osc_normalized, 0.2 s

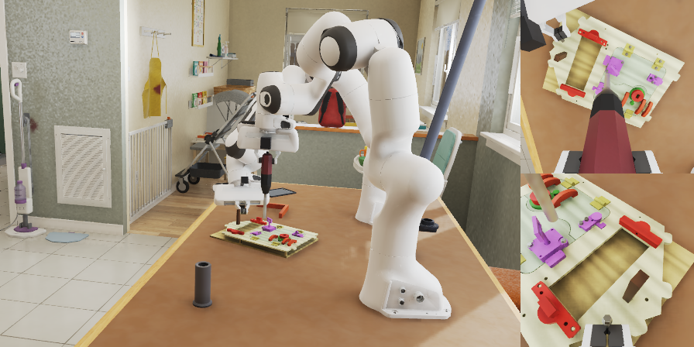R 535 -119 61, -27 74 -62, 94 34 0, 2. L 445 -31 269, 0 -1 -100, -100 0 0, 34. Camera 207 1623 590, 15 -96 -22, -99 -16 4

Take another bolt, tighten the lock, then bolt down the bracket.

[-0.014, -0.093, 0.123, 0.165, 0.055, -0.003, 1.00, 0.021, -0.045, 0.055, 0.000, 0.000, 0.000, 1.00]
